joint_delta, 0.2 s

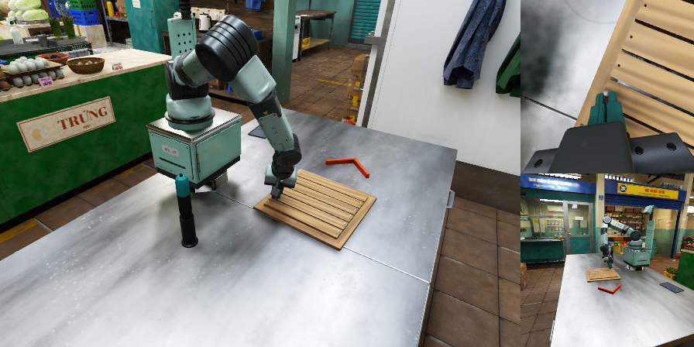R joints 33 62 37 124 -47 27 -81, 313 22 44, -26 26 -93, 86 50 -10, 6. Camera 711 -725 649, -45 72 -53, 84 54 2

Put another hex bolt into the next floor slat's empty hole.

R499502498499499498500494
